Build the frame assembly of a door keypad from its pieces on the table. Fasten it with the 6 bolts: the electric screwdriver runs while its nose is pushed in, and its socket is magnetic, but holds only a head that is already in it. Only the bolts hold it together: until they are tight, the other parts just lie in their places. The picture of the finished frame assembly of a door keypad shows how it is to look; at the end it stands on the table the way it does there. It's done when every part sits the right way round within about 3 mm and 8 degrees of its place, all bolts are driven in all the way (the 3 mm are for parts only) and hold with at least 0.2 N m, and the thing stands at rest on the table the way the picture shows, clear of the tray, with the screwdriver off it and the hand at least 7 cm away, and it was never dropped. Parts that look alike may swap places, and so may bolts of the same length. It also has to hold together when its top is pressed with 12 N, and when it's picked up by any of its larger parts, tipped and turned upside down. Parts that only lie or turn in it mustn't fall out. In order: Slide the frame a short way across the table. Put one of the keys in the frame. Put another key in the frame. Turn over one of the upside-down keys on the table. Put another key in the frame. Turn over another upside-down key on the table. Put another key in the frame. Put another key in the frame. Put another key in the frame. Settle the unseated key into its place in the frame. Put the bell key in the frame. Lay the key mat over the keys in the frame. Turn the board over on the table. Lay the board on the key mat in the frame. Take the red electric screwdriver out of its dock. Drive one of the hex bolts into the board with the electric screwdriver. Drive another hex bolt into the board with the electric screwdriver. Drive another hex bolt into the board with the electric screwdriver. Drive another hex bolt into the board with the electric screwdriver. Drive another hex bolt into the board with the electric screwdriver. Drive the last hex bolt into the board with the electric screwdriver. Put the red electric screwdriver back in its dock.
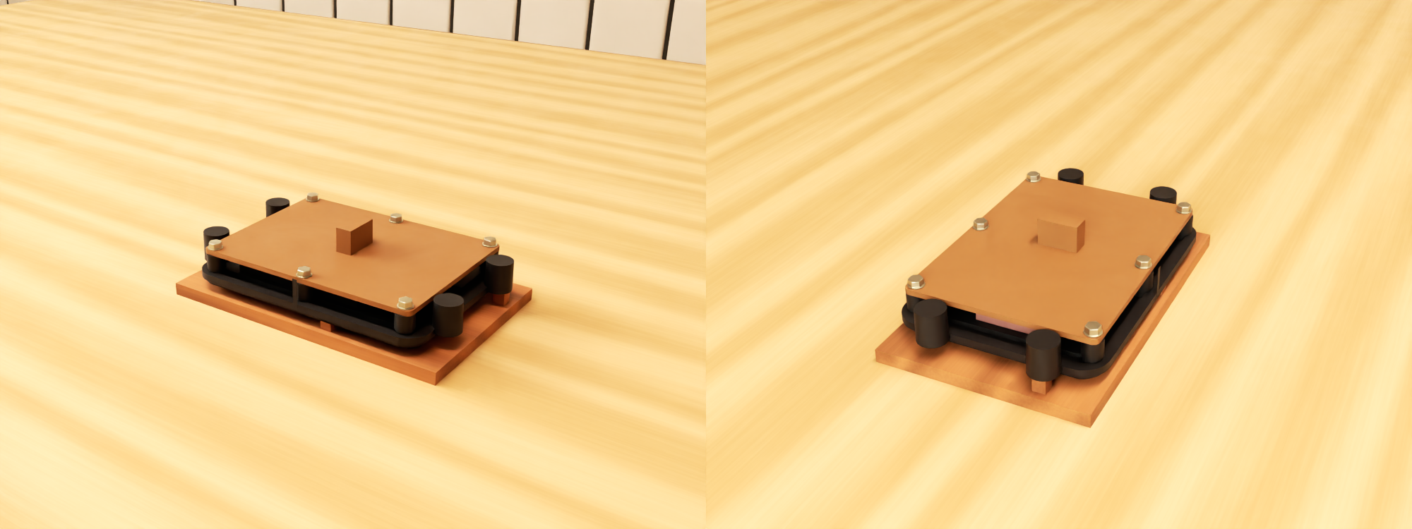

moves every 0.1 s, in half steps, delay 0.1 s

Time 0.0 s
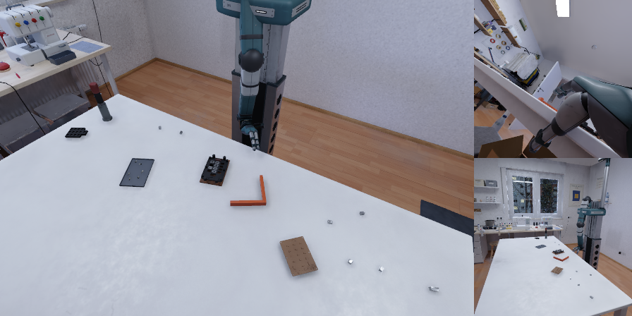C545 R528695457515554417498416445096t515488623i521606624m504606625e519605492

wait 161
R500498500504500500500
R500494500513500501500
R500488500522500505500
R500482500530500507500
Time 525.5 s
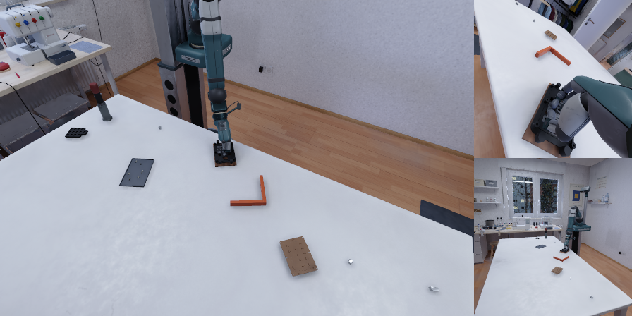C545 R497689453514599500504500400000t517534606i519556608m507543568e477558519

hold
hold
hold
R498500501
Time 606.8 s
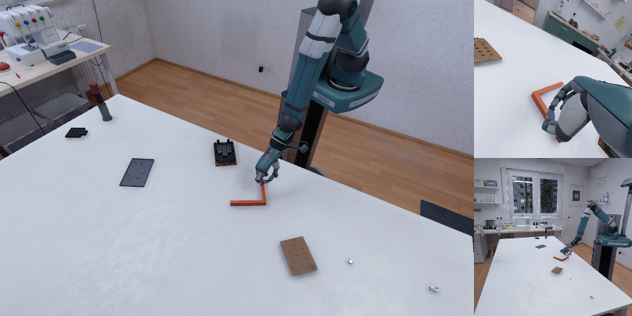C545 R533681400510598482412500452004t518532607i519558608m507544568e572546447

R542498470500488500500
R541498470500488500500t501501499
R532500477500492500500
R517500489
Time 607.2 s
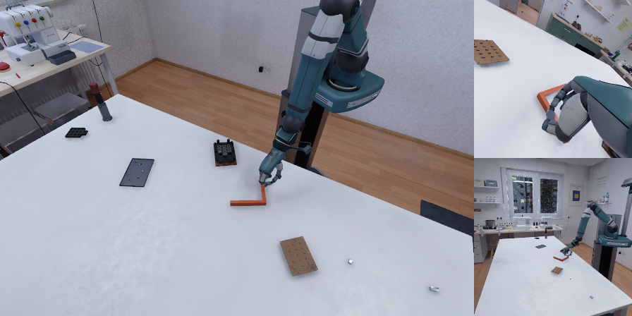C545 R538681397511598483415500447004t518532607i519558608m507544568e574546445

R507500495500498500500t500501499
hold
hold
hold
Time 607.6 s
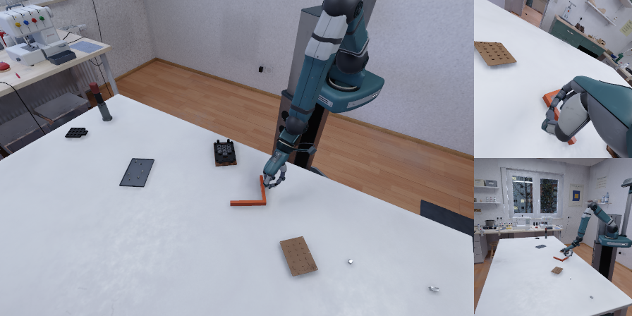C545 R540681396511598483416500445004t519532607i519558608m507544568e575546444

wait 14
Ri500498499
hold
hold
hold
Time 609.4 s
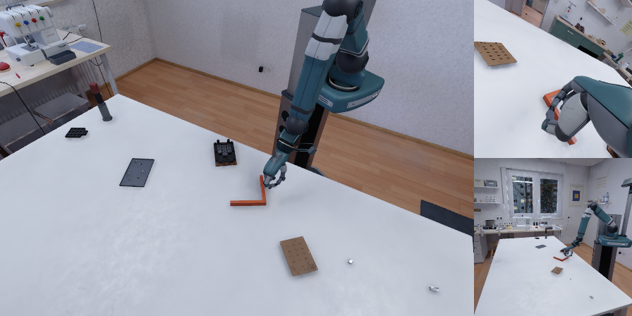C545 R541681396511598483416500445004t519532607i518558608m507544568e575546444

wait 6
Rt499502498
hold
hold
Rt500501499
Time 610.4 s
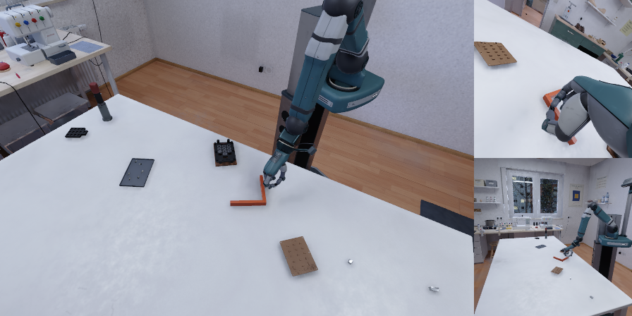C545 R541681395511598483416500445004t518533606i518559608m507544568e575546444

hold
hold
hold
hold
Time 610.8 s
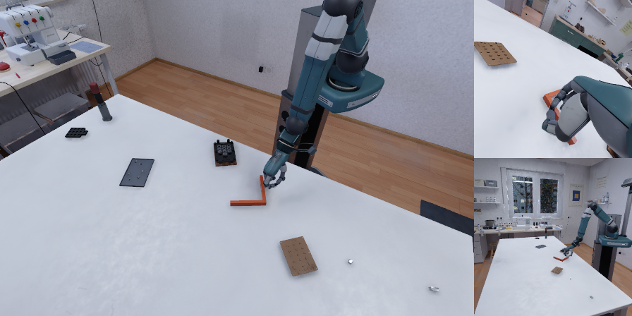C545 R541681395511598483416500445003t518533606i518559608m507544568e575546444

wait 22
R497500500
R478500510500506500500
R455500522500512500500
R432502534500516500500
R418504544500518500500
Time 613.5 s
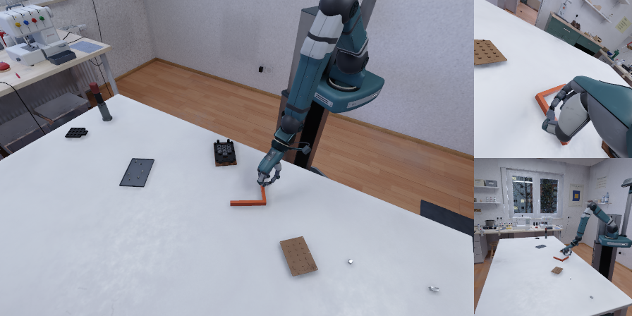C545 R534681398510598482413500450003t518533606i518559608m507544568e573546445

R415502551500520500500
R417500555500520500500
R418498559500520500500
R420500563500520500500
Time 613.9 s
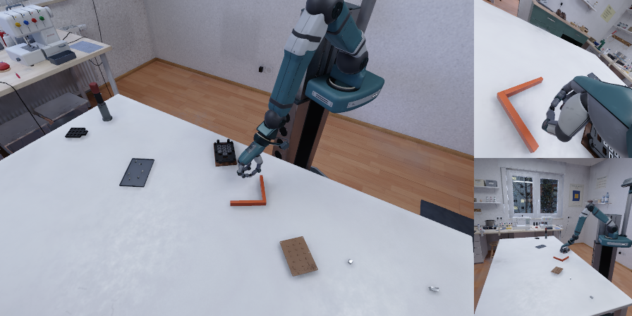C545 R516681409508598481407501464003t518533606i518559608m507544568e565548451

R423502569499520502500
R426502571499520502500
R430502574500520500500
R433504577500520500500
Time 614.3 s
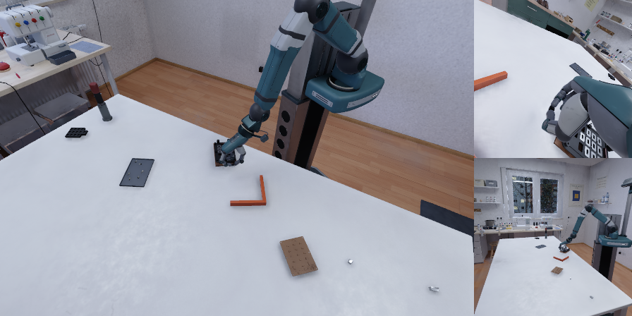C545 R500682423505598480402500479003t518533606i518559608m507544568e558550459

R436502579502520501500
R437500580502518501500i501497498
R444498578502518501500
R452500575500518500500
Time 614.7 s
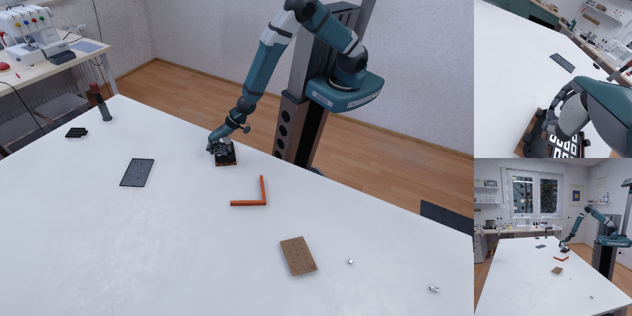C545 R486682439502598480400500493003t518533606i519559608m507544568e552553468

R460500563500514500500i500497499
R470500548502510501500
R483500530
hold
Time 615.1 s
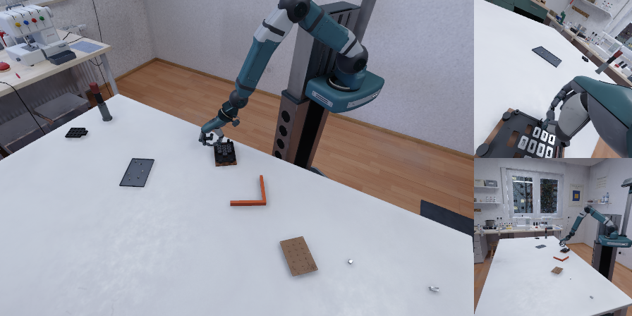C545 R478682451500598480400500503003t518533606i518558608m507544568e549554474

hold
hold
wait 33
R501500498
R516502490500498500500
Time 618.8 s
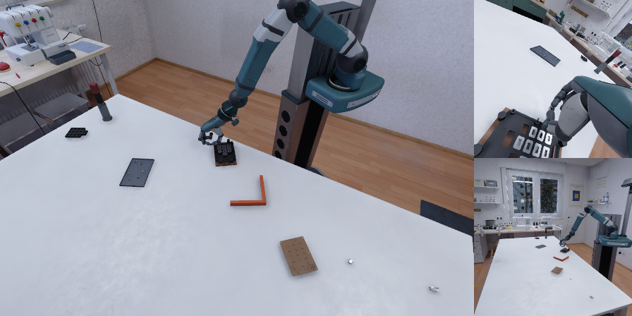C545 R478682452500598480400500503003t518533606i518558608m507544568e549554475

R532504480500494500500
R540506474500492500500
R540508474500492500500
R527518481500494500500
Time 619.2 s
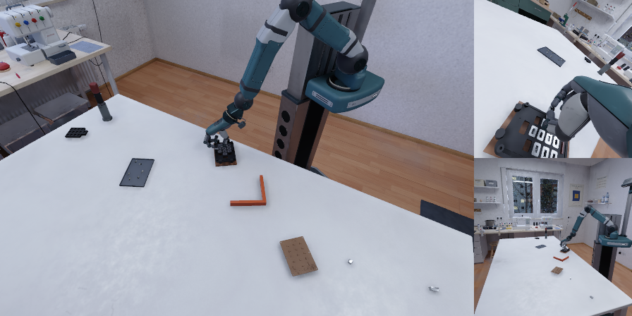C545 R485683447500598480400500499003t518533606i518558608m507544568e550553473

R512526489500496500500
R502520494
hold
hold
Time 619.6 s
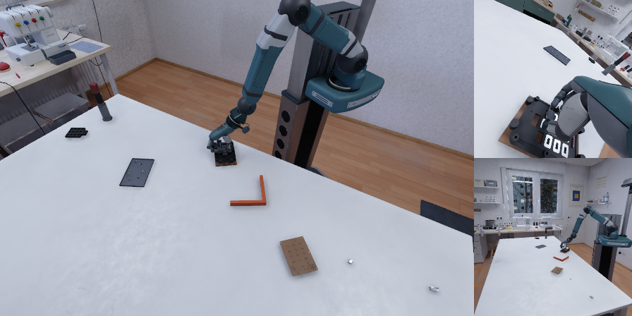C545 R487687445501598480400500496003t518533606i518558608m507544568e549555471

hold
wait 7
Rt499501499
hold
hold
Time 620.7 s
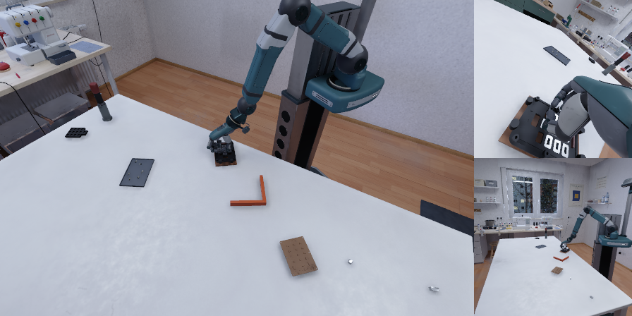C545 R487687445501598480400500496003t518533606i518558608m507544568e549555471

hold
hold
hold
Rt500501499
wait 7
R502502501502498501500
R502504501503496500500
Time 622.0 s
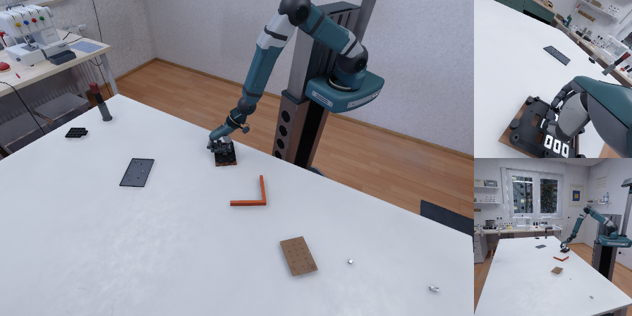C545 R487687445501598480400500496003t517533606i518558608m507544568e549555471

R502504501
R503506500
R503506500
R500504500
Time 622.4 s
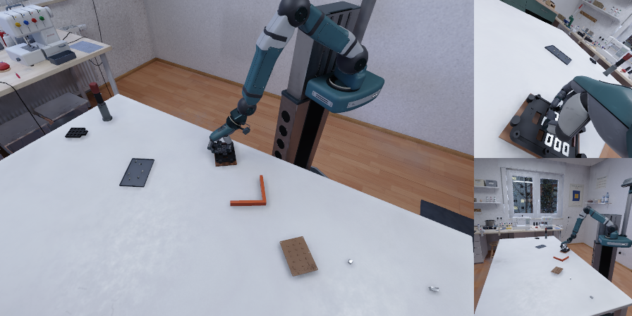C545 R488689446501598482400500495003t517533606i518558608m507544568e549556470

hold
R500502500
R500502500
hold
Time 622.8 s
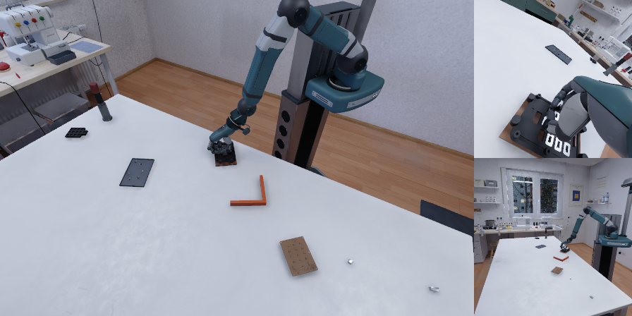C545 R488689446501598482400500495003t517533606i518558608m507544568e548557470

R502500501
hold
R502502501
R500502503
hold
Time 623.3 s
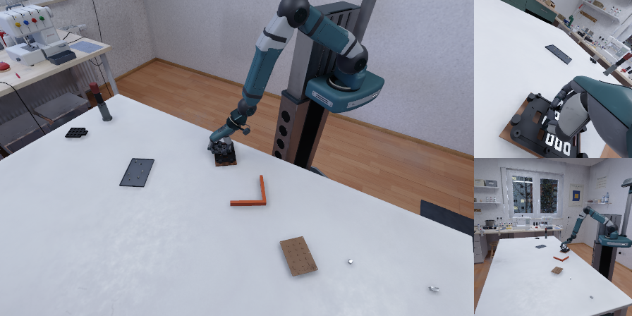C545 R488689446501598482400500495003t517533606i518558608m507544568e548557470

hold
R499502502
R497502500
hold
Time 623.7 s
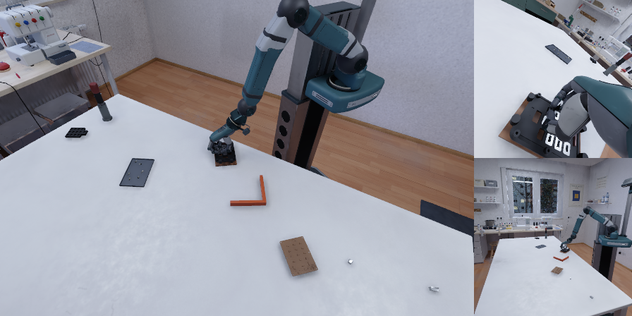C545 R488689446501598482400500495003t518533606i518558608m507544568e548557470

R500500497500498500500
R501500498
hold
R503500500500500500500t501501499
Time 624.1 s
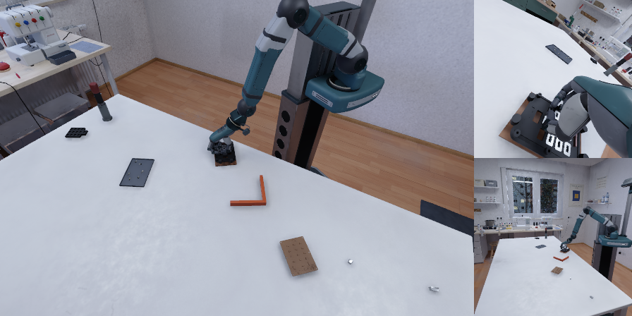C545 R488690446501598482400500494003t518533606i518558608m507544568e548557470

hold
R502502501
hold
hold
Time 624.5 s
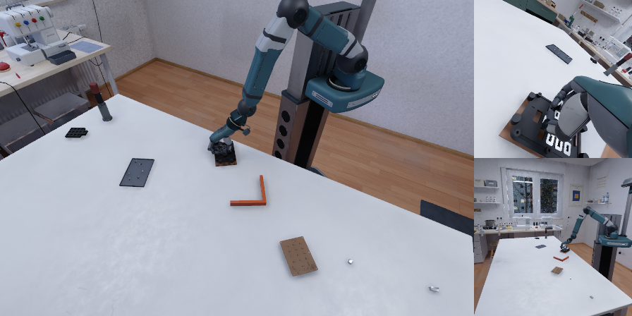C545 R488690446501598482400500494004t518533606i518558608m507544568e548557470

R500500500
hold
hold
hold
R500500500
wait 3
R500500500
Rt500501499
hold
R500502500
hold
hold
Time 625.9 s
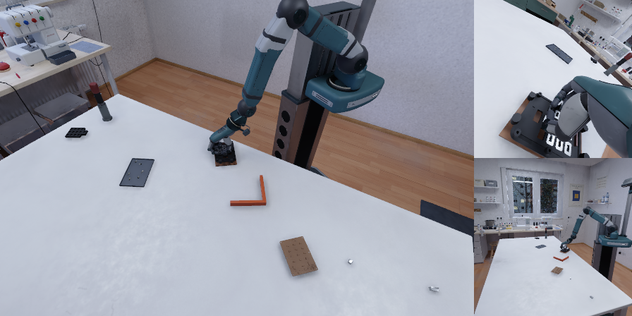C545 R488690446501598482400500494004t518533606i518558608m507544568e548558470

hold
R502500501
hold
R500500503
R499500502
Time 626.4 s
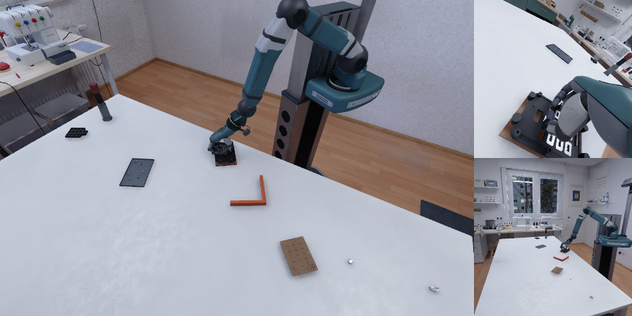C545 R488690446501598482400500494004t518533606i518558608m507544568e548558470

hold
R498500499
hold
Rt499501499
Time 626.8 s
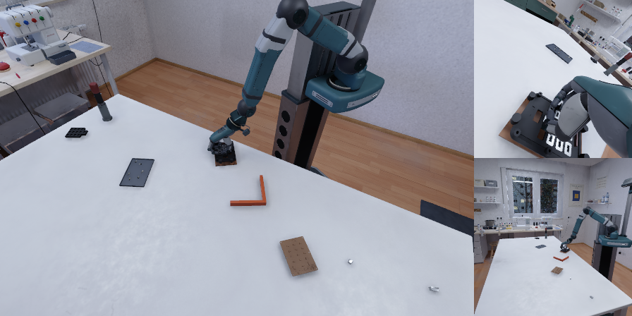C545 R488690446501598482400500494004t518532606i518558608m507544568e548558470

R500500497
hold
R501500498
hold
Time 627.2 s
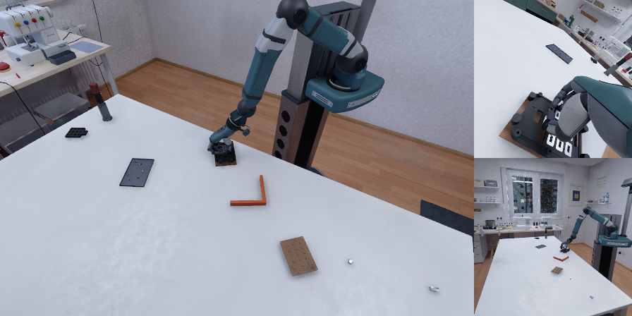C545 R488690446501598482400500494004t518532606i518558608m507544568e548558470

R502502501
hold
Rt500501500
Rt500501500i500499500
Rt500499500i500501500
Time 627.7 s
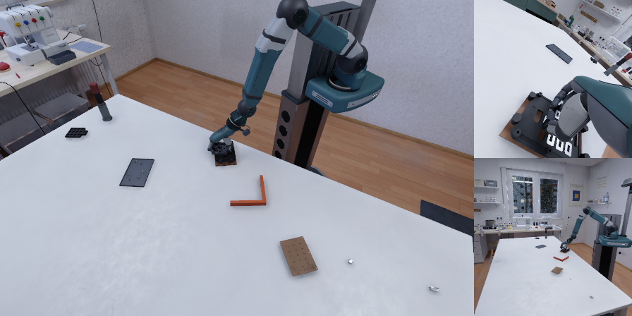C545 R488690446501598482400500494004t518532606i518558608m507544568e548558470

Rt500497500i500503500
Rt500494500i500505500
R500500500t500497500i499505500
hold
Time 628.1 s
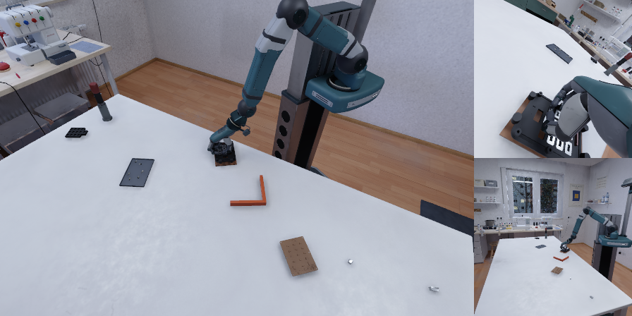C545 R488690446501598482400500494007t518530606i518561608m507544568e548558470

hold
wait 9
Rt500505500i501495500m500499506
R502496501
R503496503i501495500
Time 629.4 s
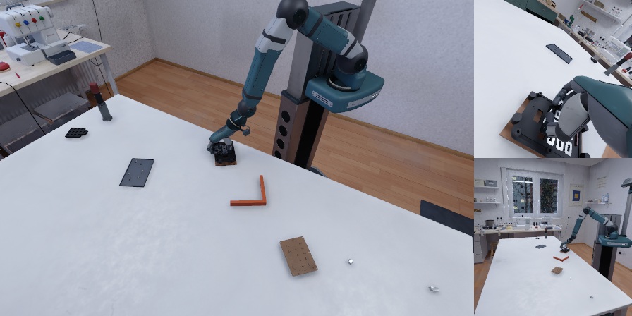C545 R488690446501598482400500494009t518529606i518563608m507544569e548558470

Rt500503500i500496500
R502500501i500500499
Rt500502500
Rt500502500
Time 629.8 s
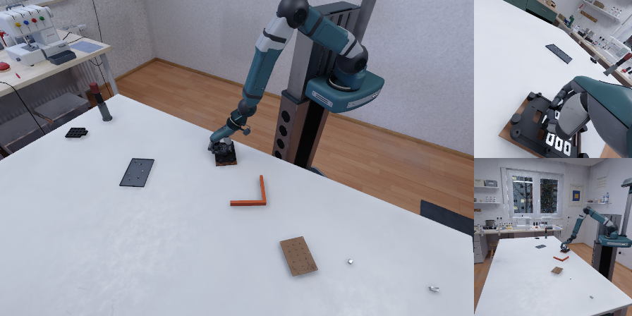C545 R488690446501598482400500494001t518535607i518559608m507543574e548557470

R500502500t500499500
Rt500500499i500497500m500500499
R500502500i500497499m500500497
R500502500t500501499i500497499
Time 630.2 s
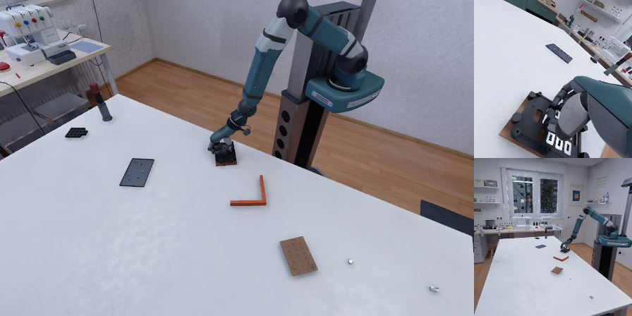C545 R488690446501598482400500494001t518535606i518560607m507543574e548557470

Rt500501499i500497499m500500497
R500500500m500500497
Rm500500497
Rt500501500m500500497
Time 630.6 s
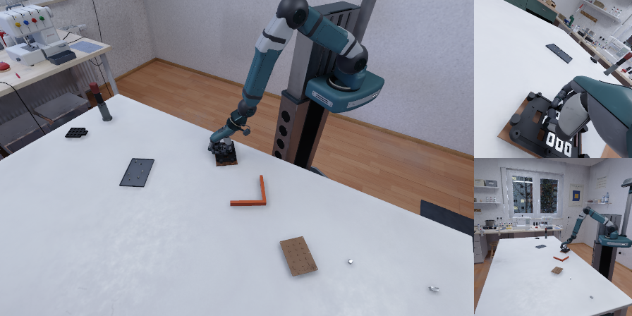C545 R488690446501598482400500494000t518536605i518557607m507543570e548558470

Rm500501498
Ri500498499
Rt500501500m500501499
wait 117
R502496501
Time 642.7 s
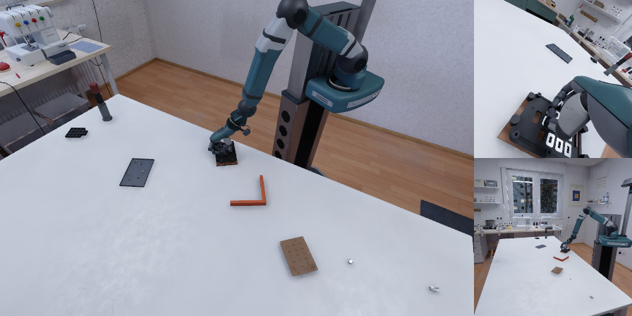C545 R488690446501598482400500494000t518538605i519557607m507544566e548558470

R503480500t500499500i500499500m500500502
R504470493500498500500t500494501i499506501m500501503
R506476468502492501500t499491500i498512501m500499507
R509490442502484501500t500490501
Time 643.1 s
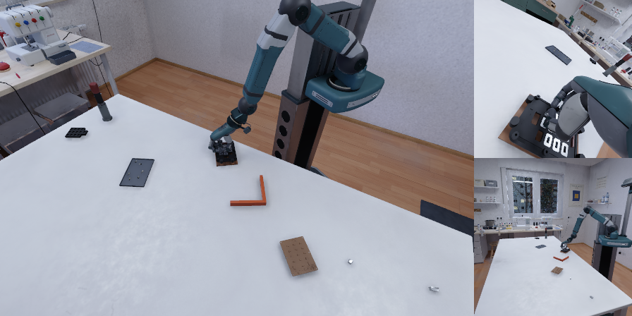C545 R489687446501598482400500494000t518536605i519557607m507545568e550555471

R516498419503480500500
R522500409503478500500t500496501m499500502
R527500403502476501500
R531500401503474503500m500500501
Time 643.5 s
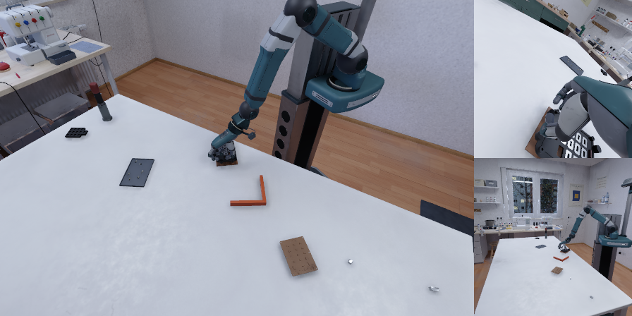C545 R492686430503599485402500480014t517527606i517568608m506543574e553555463

R536498402504474501500
R540498403502476501500
R546500405502476501500
R548500407502476501500
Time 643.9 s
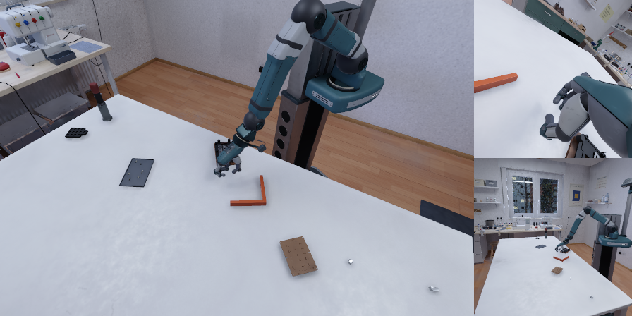C545 R499686410505599488408500461015t517526607i517568608m506543574e557556453

R551500409502476501500
R556500412502476501500
R561500415502478501500
R561500418502478501500
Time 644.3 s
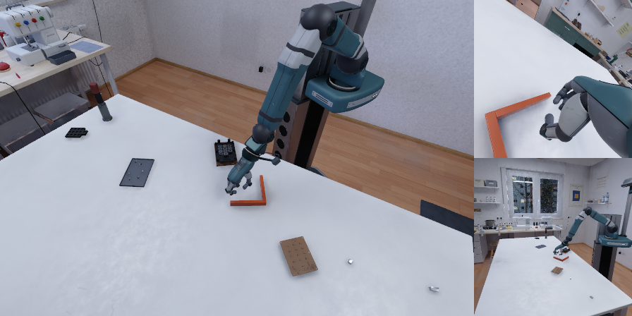C545 R510686390505599491416499445015t517526607i517568608m506543574e563558444

R564502421502476501500
R566504422503476503500
R569504425502478501500
R573502426502478501500
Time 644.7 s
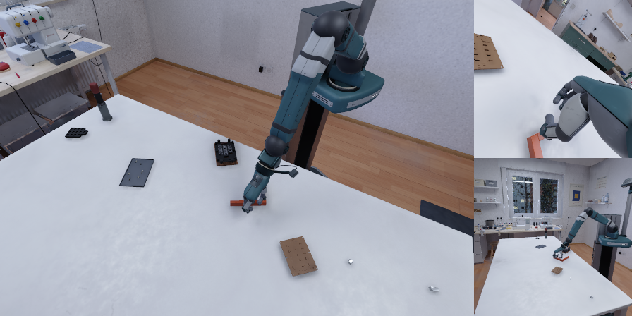C545 R523686374505600494427500431015t517526607i517568608m506543574e569560435

R576502428500478503500
R578502432500478503500
R581502435502478501500
R583498436502478501500
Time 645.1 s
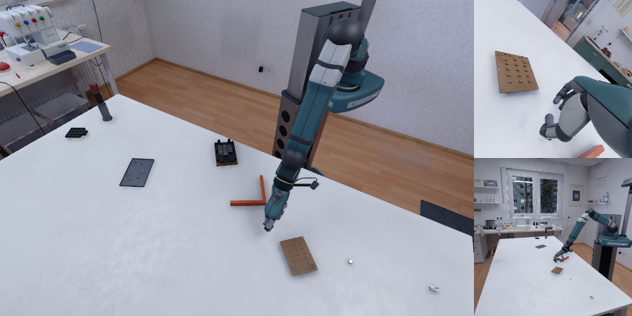C545 R539687358504600496440499420015t517526607i517568608m506543574e577562428

R586498439500478503500
R589498444500478503500
R591498448502478501500
R592498450502478501500
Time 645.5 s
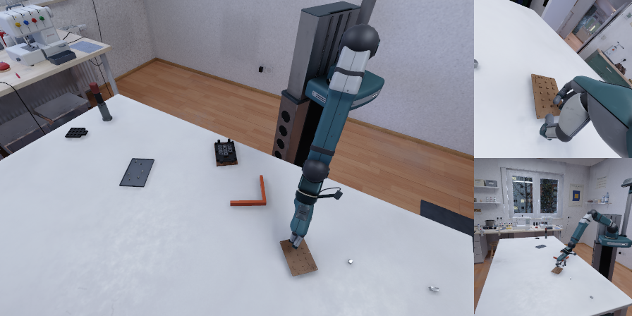C545 R557687346503600498455499411015t517526607i517568608m506543574e586564422

R594500454500478503500
R593500458500478503500
R586498463500480503500
R577498468502484501500
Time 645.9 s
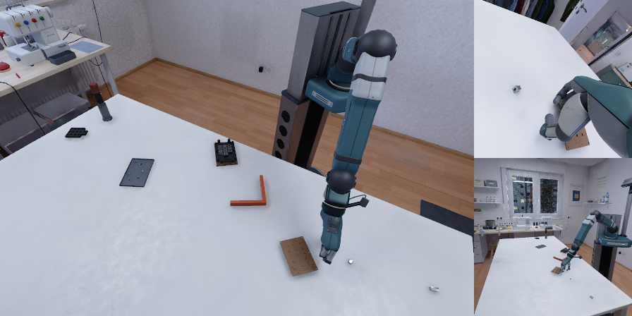C545 R576687336501600499470500404015t517526607i517568608m506543574e596565418

R564500473500486500500
R550502482499490502500
R529500490500494500500
R513498498500498500500
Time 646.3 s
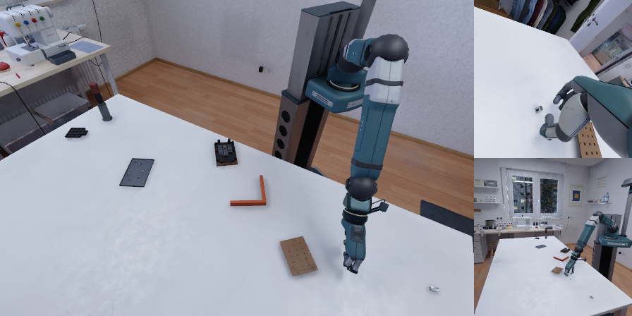C545 R590687330500600500481500402015t517526607i517568608m506543574e602567415

R503500500
hold
hold
hold
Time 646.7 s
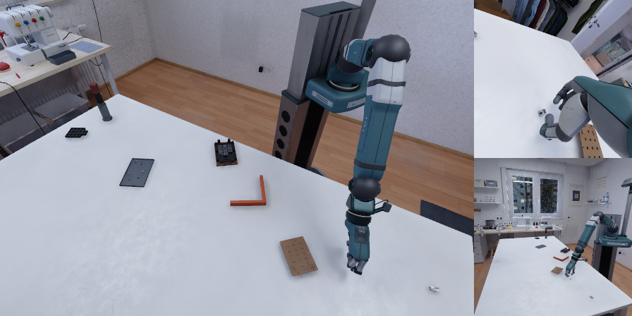C545 R591686330500600500482500402015t517526607i517568608m506543574e603567415

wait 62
R504502498500492506500
R508506496501484511500
R512508495501478514500
R514508493501474517500
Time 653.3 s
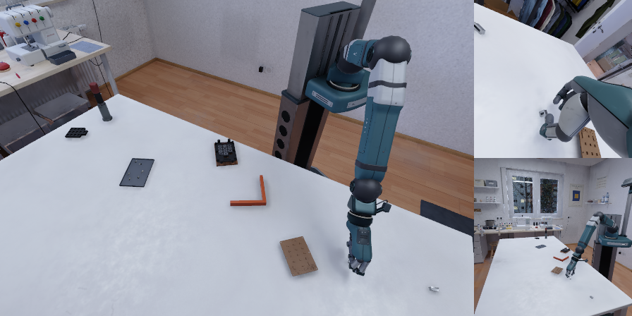C545 R592687329495600500490500401015t517526607i517568608m506543574e604567415

R515508492499474517500
R515510492499476517500
R512510495500480513500
R507510498501488508500
